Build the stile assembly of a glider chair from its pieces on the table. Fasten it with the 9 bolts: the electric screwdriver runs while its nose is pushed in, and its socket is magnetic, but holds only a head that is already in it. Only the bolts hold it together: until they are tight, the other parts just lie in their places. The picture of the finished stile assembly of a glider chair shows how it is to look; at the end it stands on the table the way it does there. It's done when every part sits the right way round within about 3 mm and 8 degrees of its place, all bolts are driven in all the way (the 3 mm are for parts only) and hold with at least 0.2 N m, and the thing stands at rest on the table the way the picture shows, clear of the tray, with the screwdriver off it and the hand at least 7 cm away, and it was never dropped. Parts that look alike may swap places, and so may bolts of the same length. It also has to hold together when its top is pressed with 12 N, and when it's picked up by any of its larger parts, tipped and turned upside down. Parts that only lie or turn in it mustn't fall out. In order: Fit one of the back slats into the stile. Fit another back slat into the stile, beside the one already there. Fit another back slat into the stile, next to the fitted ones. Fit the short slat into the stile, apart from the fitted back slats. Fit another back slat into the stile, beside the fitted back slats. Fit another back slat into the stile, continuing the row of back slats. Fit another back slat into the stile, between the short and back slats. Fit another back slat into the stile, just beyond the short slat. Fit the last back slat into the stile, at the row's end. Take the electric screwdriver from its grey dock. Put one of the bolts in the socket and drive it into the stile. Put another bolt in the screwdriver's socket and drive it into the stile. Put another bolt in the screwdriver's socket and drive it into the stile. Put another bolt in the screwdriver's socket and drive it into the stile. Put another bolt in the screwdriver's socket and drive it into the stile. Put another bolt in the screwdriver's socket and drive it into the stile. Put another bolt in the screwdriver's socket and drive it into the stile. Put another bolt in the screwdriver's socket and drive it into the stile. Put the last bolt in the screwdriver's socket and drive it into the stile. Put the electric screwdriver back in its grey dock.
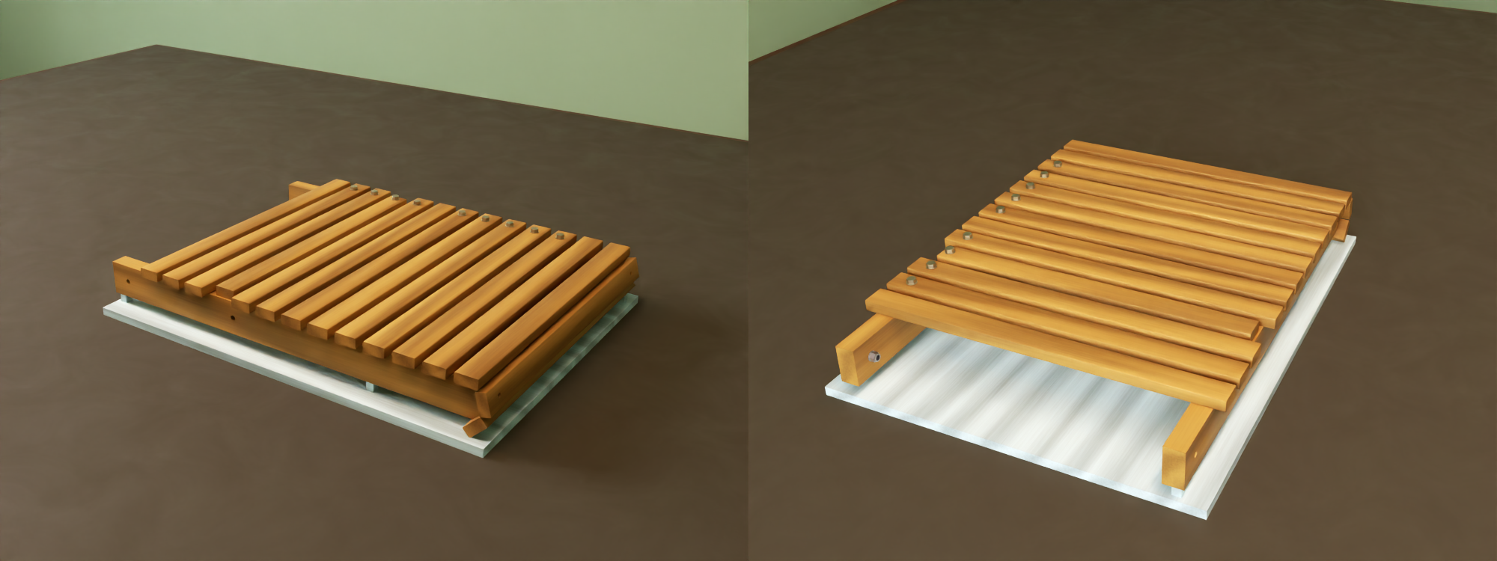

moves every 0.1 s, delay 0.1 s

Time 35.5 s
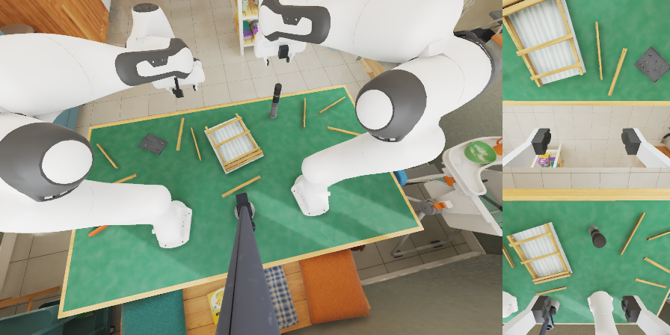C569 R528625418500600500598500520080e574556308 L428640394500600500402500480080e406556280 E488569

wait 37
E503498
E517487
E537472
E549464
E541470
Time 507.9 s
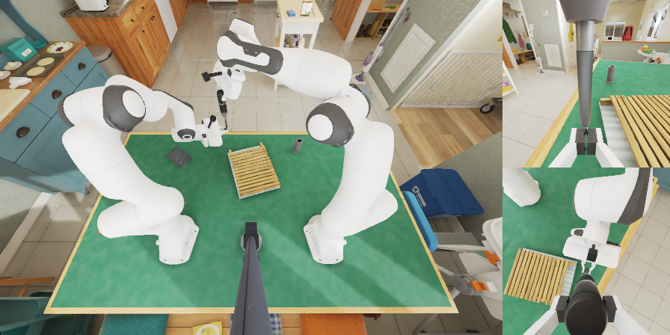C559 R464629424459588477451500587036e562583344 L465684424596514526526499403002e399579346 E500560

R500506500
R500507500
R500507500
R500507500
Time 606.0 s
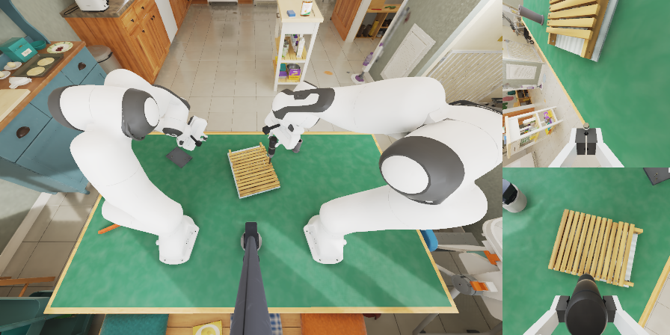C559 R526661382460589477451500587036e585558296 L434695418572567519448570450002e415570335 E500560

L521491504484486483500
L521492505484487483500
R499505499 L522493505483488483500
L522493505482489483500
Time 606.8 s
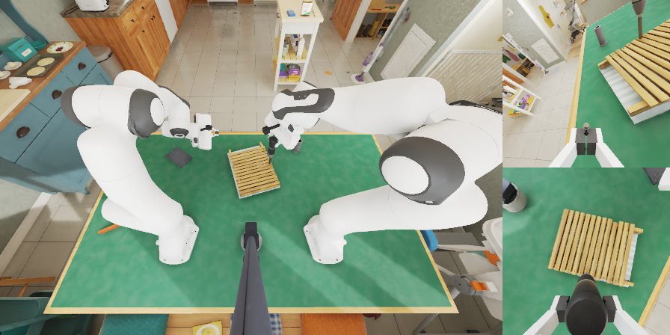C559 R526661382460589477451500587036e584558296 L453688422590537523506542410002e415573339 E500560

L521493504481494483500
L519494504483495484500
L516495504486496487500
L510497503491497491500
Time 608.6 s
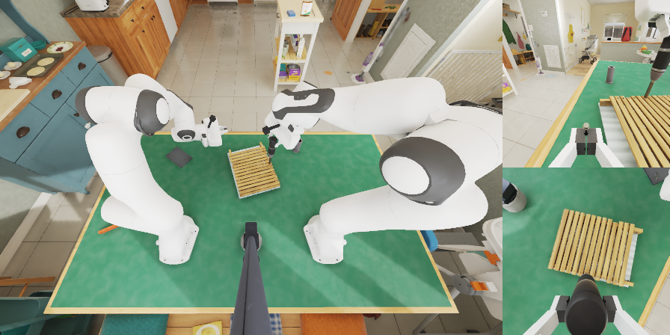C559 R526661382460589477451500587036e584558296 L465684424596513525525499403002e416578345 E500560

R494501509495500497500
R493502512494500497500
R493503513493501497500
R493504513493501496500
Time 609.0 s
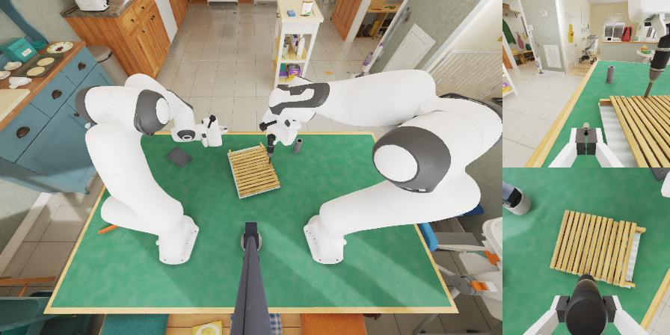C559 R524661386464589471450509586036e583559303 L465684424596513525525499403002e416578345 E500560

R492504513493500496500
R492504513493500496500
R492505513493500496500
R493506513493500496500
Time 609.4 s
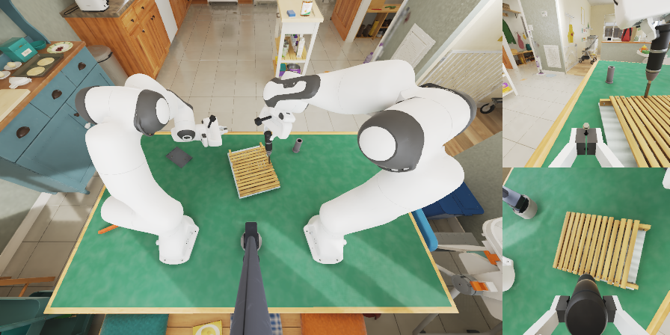C559 R521661391470587461452522585036e581562314 L465684424596513525525499403002e416578345 E500560

R493506512493501497500
R495505510494501497500
R496504507496500498500
R497503504498500499500
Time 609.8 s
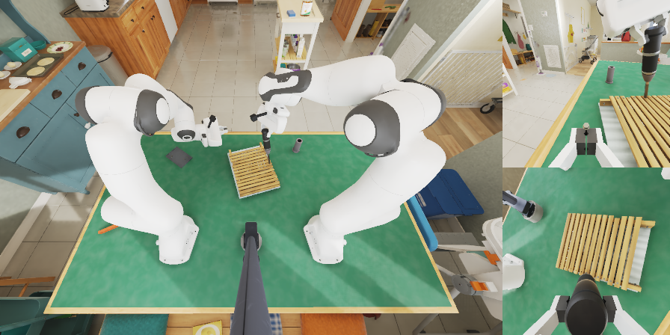C559 R518663396475584452453533582036e578566325 L465684424596513525525499403002e416578345 E500560

hold
R499499500
R500497500
R499493500500500501500
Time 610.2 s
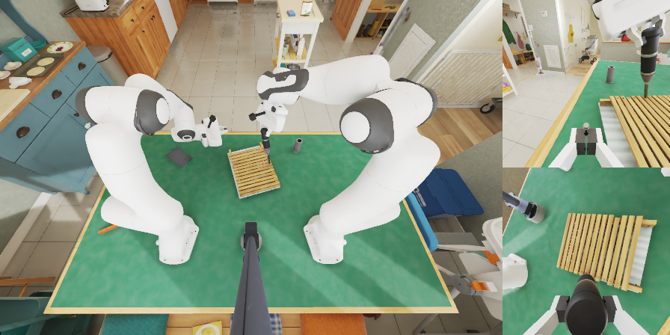C559 R517663398476583450454536581036e578567327 L465684424596513525525499403002e416578345 E500560

R498487502
R492478505501501502500
R485473510503501504500
R476469515504500505500
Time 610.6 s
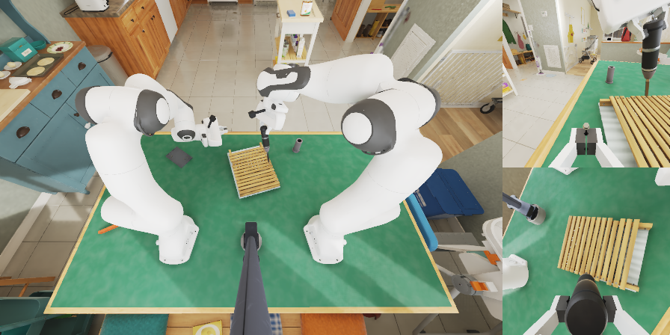C559 R516659398474583451454534582036e578566326 L465684424596513525525499403002e416578345 E500560

R468468520505500506500
R463469523505500508500
R461470524506501508500
R461470525506501507500
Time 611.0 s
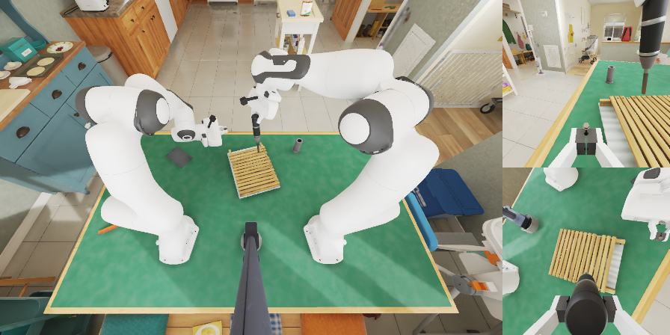C559 R505647405468584456451525584036e576568328 L465684424596513525525499403002e416578345 E500560

R460469524506501507500
R460470523506501508500
R461470523507501508500
R464471522507501507500
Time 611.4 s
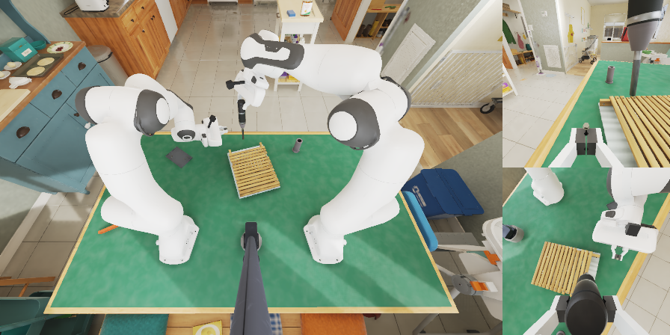C559 R486633416458584465450511586036e572572335 L465684424596513525525499403002e416578345 E500560

R467473520506501507500
R476483515505501506500
R486496509504500504500
R493505505
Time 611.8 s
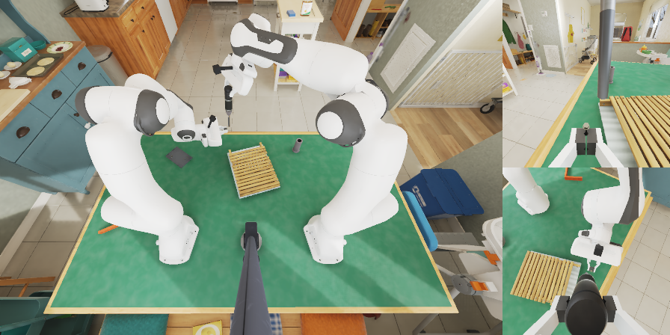C559 R473623424450582472450499587036e567578340 L465684424596513525525499403002e416578345 E500560

R498507502 L500500500
R500505501
hold
hold
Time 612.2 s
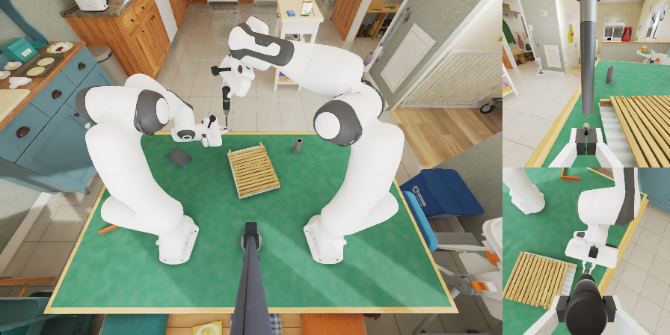C559 R471625426449582474450497587036e567579341 L465684424596513525525499403002e416578345 E500560

hold
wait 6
R500500500
R500501500
R500504500
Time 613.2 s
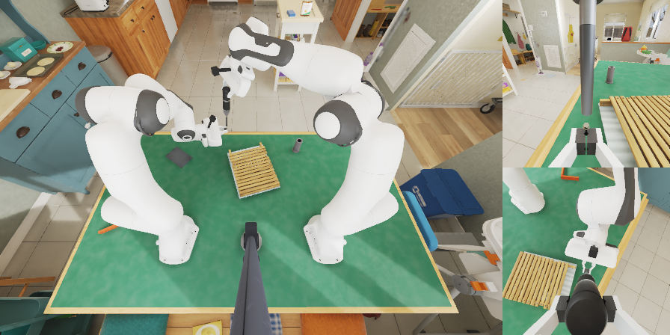C559 R471626426449582474450497587036e567579341 L465684424596513525525499403002e416578345 E500560

R499505500
R499506500
R499505500e496500498
R499505500
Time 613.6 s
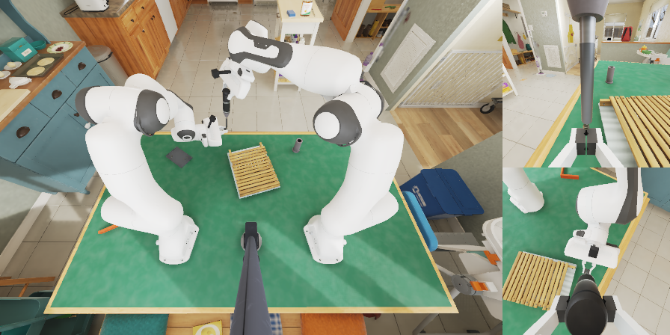C559 R470628426449582474450497587036e567579341 L465684424596513525525499403002e416578345 E500560

R499503500
R499503500
R499503500 L500499500
R499505500
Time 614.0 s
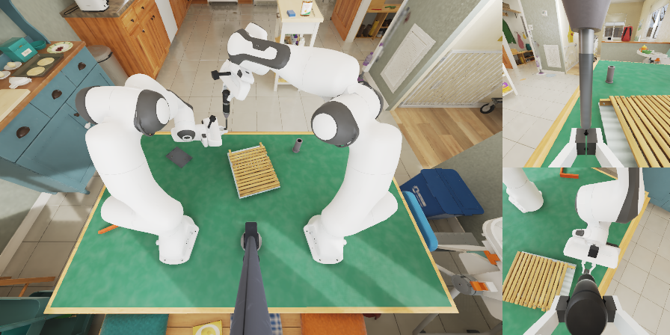C559 R470630426449582474450497587036e565579341 L465684424596514525525499403002e416578345 E500560

R500506500
R500506499
R499506499
R498506499500500500500
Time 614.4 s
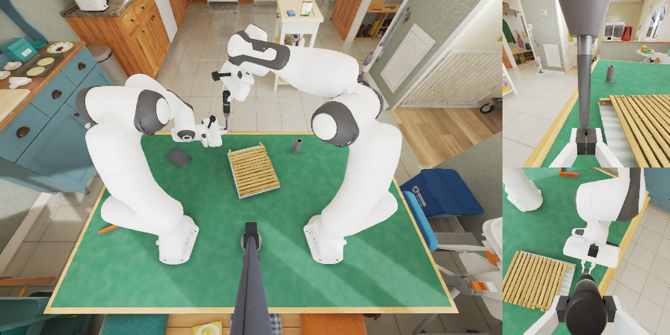C559 R470631426449582474450497587036e565579341 L465685424596514525525499403001e416578345 E500560

hold
hold
hold
R500503499
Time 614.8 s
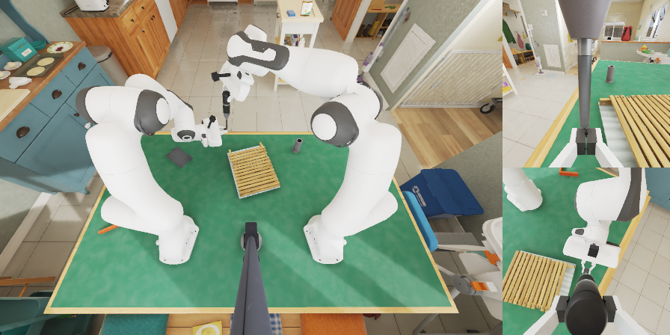C559 R470631426449582474450496587036e565580341 L465685424596514525525499403001e416578345 E500560

R500501499
R500500499
R499500499
R500500499
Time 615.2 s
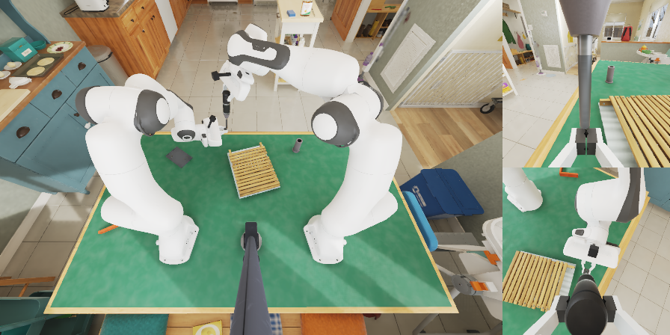C559 R470630426449582474450496587036e565579341 L465684424596514525525499403002e416578345 E500560

hold
hold
R499502500
hold
hold
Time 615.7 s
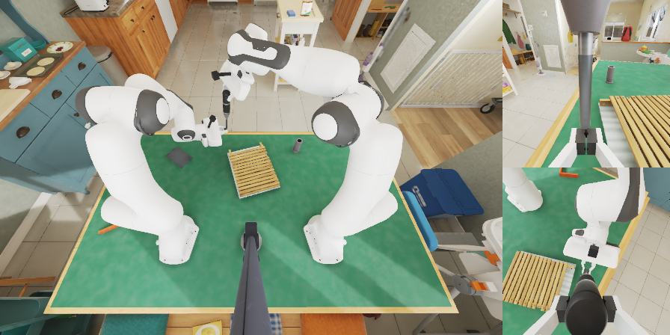C559 R470630426449582474450496587036e566579341 L465684424596513525525500403002e416578345 E500560

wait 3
R500499499
R500497500
R501494500
R501491500
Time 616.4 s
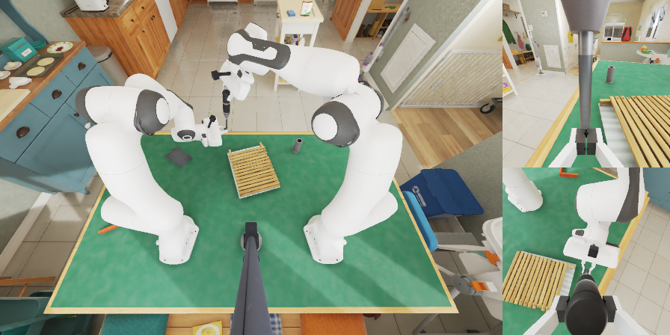C559 R470630426449582474450496587036e565579341 L465684424596513525525500403002e416578345 E500560

R501488500
R500488501
R501491501
R501494500 L500501500
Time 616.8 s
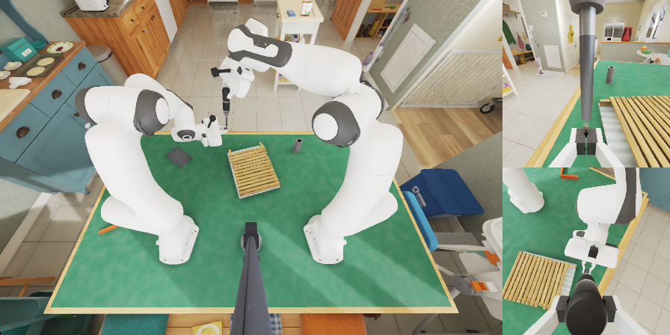C559 R470627426449582474450497587036e566579341 L465684424596513525525500403002e416578345 E500560

hold
R500498500
hold
hold
hold
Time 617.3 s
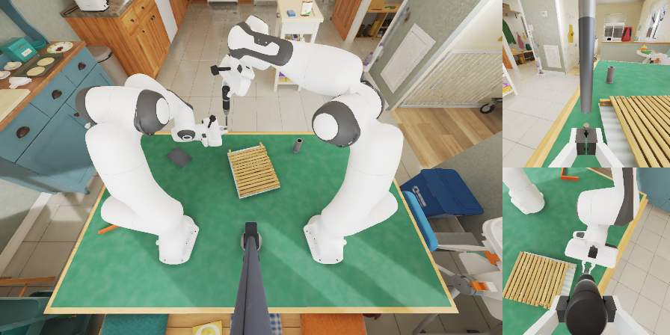C559 R471625426449582474450497587036e566579341 L465684424596513525525499403002e416578345 E500560

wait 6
R500500500
R500502500
R500504500
R500506500
R499506500
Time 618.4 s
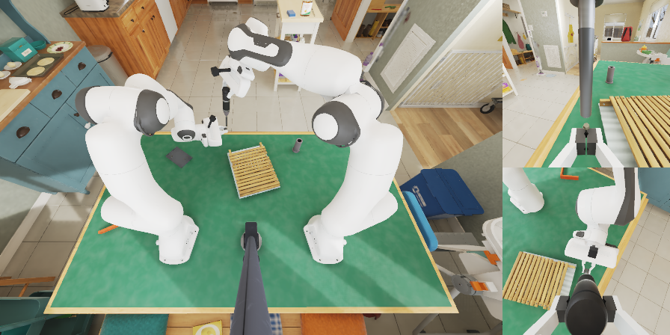C559 R471626426449582474450497587036e566579341 L465684424596513525525499403002e416578345 E500560

R499506500
R499505500
R500504500
R500504499
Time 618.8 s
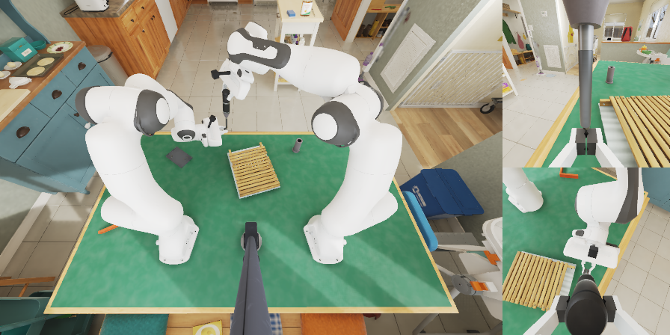C559 R470629426449582474450497587036e566579341 L465684424596513525525499403002e416578345 E500560

R500503499
R500503500
R500504500
R500506500
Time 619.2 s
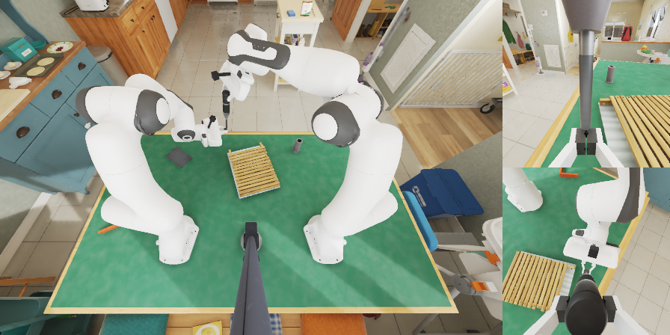C559 R470630425449582474450496587036e566579341 L465685424596514525525499403002e416578345 E500560

R499506500
R499505500
hold
hold
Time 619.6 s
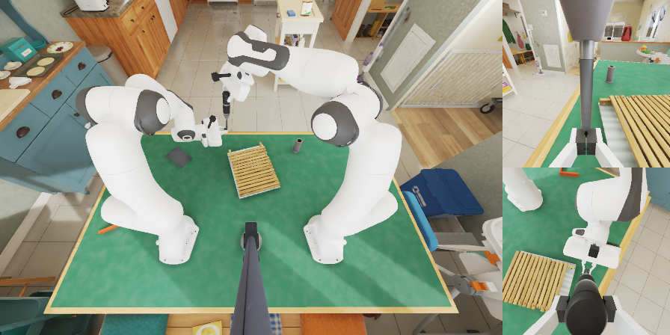C559 R470631426449582474450497587036e565580341 L465685424596514525525499403001e416578345 E500560

R499503500
R499502500
R500500499
R500499499
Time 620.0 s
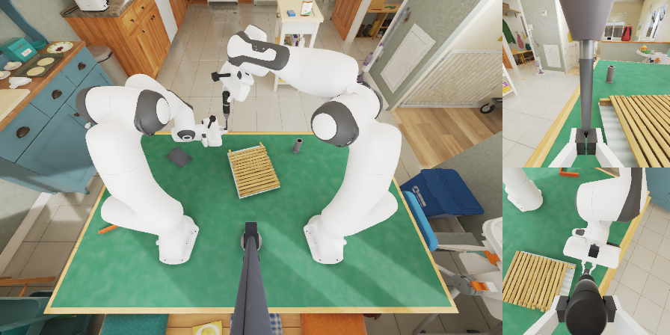C559 R470631426449582474450497587036e565580341 L465685424596514525525499403002e416578345 E500560

R500498500
hold
hold
hold
hold
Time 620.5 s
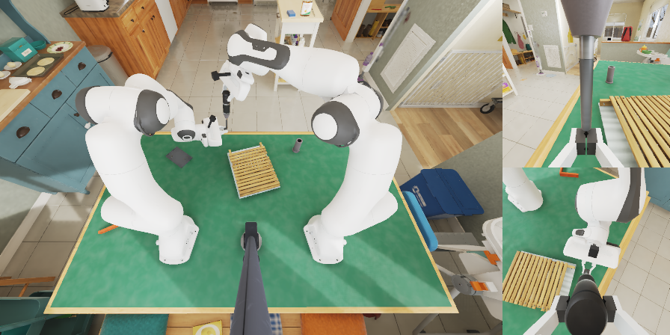C559 R470630426449582474450497587036e566579341 L465684424596513525525499403002e416578345 E500560

hold
hold
hold
L500499500500500500514
L500499500500500500510
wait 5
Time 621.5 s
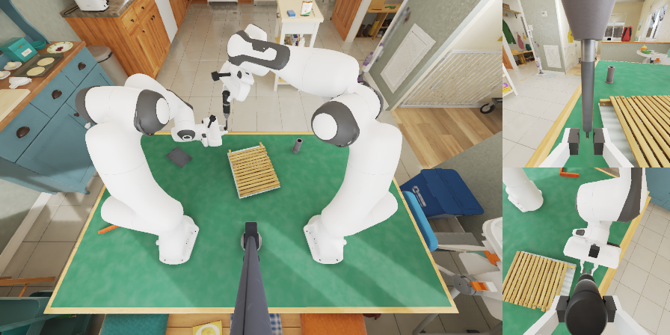C559 R470631426449582474450497587036e566579341 L465684425596513525525500403016e416578345 E500560

hold
R500496500
R501492500 L500501500
R501488500
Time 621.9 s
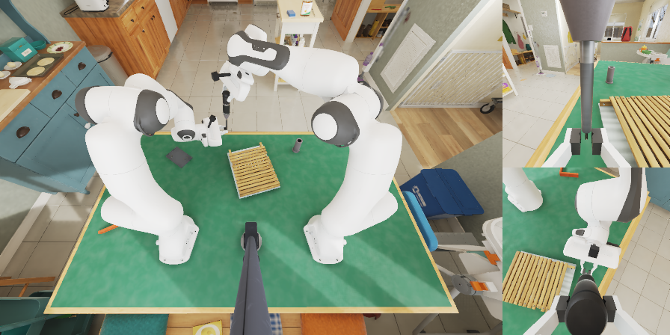C559 R470631425449582474450497587036e565579341 L465684424596513525525500403012e416578345 E500560

R502485501
R502486501
R502487501
R501489500
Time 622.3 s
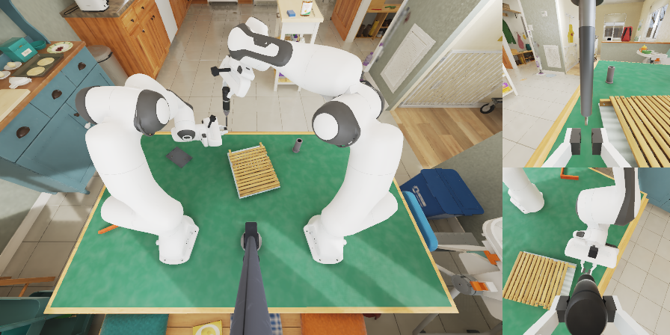C559 R471626426449582474450497587036e566579341 L465684425596513525525499403012e416578345 E500560

hold
hold
hold
hold
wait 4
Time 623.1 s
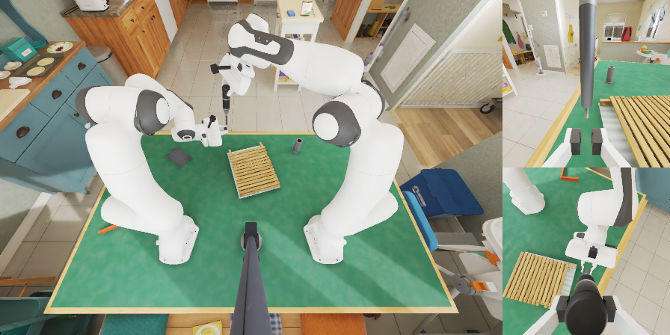C559 R471623426449582474450497587036e566579341 L465684425596513525525499403012e416578345 E500560

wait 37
R502498499 L496500499
R505498497 L492499498500499501500
R511500491501500499500 L484497496498499502500
R518503485 L478496493495499503495
R526508478500500498500 L470494492491498506500
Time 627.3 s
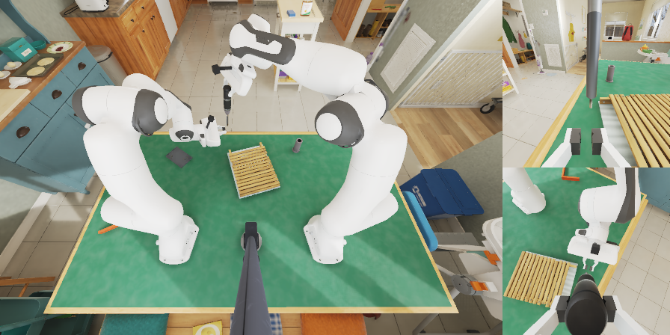C559 R472623425449582474450496587036e567577338 L463684424596514526526499403012e415577343 E500560

R532513473500500497500 L466493490487498509500
R536514469500500497500 L462492491484497512500
R537513467501500497500 L461494489481495515500
R538514467500500497500 L461495489480494516500
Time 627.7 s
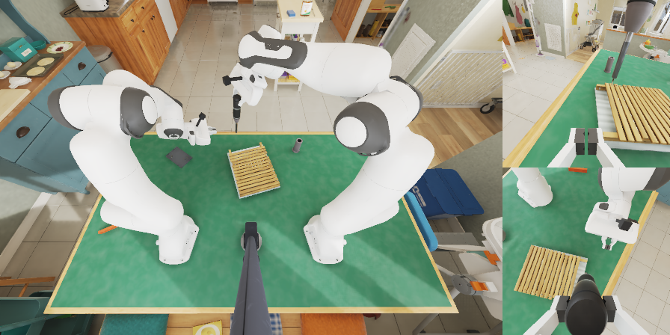C559 R485629413451584475451497587036e574567325 L448681420592531525531485406003e412570335 E500560

R537514466500500497500 L460497489480493516500
R538515467500500497500 L459501489480491516500
R538514468500499497500 L459504490481490517500
R538514469500499497500 L459508489482490517500
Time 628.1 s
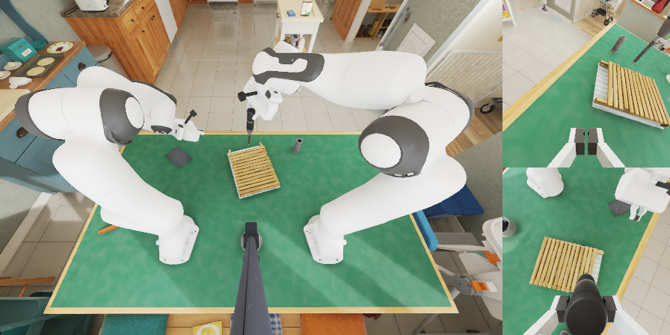C559 R499635400454585477451497587036e580560308 L433680415581554522543468416003e409565324 E500560

R537514469500500497500 L459511489483489517500
R536516469500500497500 L459516489484487517500
R533517470 L460521489485487518500
R527517476500500498500 L459524489486486518500
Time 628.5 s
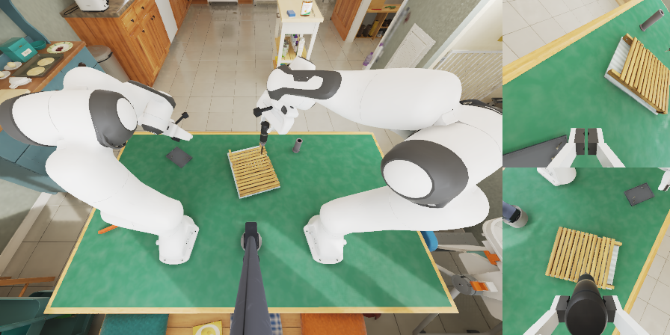C559 R517643385457587478451498587036e585558293 L413685410560578516567461437003e408563320 E500560

R521517482500500498500 L460527489487486518500
R513516490 L460531489488485518500
R507513495 L461532489490485518500
R502509499 L464532490491486517500
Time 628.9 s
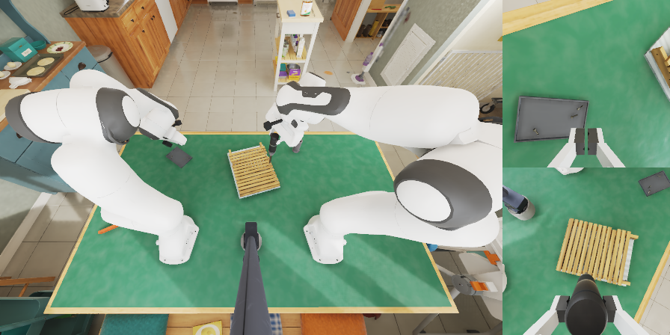C559 R527650377458588478451499587036e587558285 L396696405536593509587471461003e408565325 E500560

R501505500500500499500 L468531491493487515500e520516529
R500502500 L471530492494488514500e536521533
L472527494495489514500e543526533
L476522495496491512500e538526527
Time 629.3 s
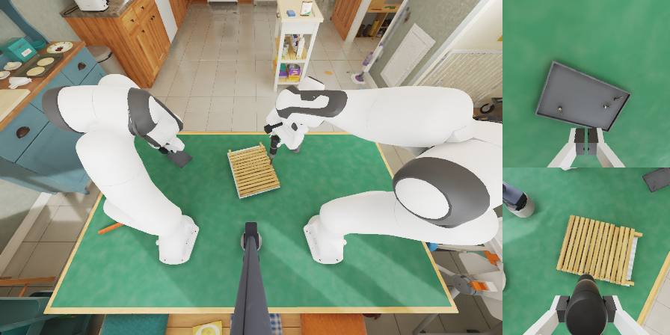C559 R527653377459589478451499587036e587558286 L382709401514599503597487482003e415571336 E500560

L483516496497494509500e528521519
L490510498498496506500
hold
hold
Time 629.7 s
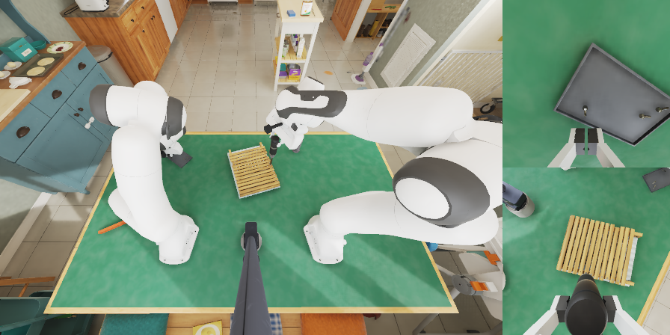C559 R527654376459589478451499587036e587558286 L374715399502600499600498492003e427580345 E500560

hold
hold
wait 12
R500500500 L500504500e504504503
R501502501 L500508500501500500500
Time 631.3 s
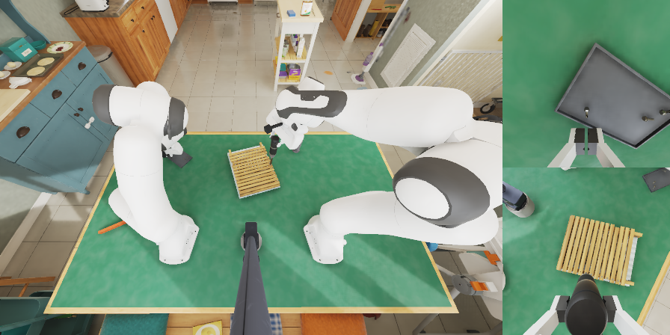C559 R527654377459589478451499587036e587558286 L374716399500600499600500493003e427580345 E500560

R501503501 L500511500e507510508
R501503501 L499510500
R500503501 L500508500
R500503500 L499504501
